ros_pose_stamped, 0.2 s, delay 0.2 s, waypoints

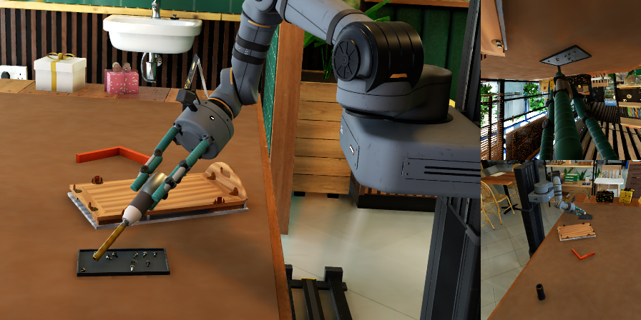R 480 -15 99, 49 69 -54, -81 13 -57, 37. Base. Camera 337 1227 528, -1 -96 -28, -100 -1 6
pose: {position: {x: 0.4799, y: -0.0150, z: 0.0990}, orientation: {x: -0.656, y: 0.581, z: 0.053, w: 0.479}}
gripper: {position: 0.0366}
base: {forward: 0.0000, left: 0.0000, turn_left: 0.000}

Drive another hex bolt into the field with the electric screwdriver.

pose: {position: {x: 0.4756, y: -0.0220, z: 0.0867}, orientation: {x: -0.645, y: 0.568, z: 0.053, w: 0.509}}
gripper: {position: 0.0197}
base: {forward: 0.0000, left: 0.0002, turn_left: 0.000}
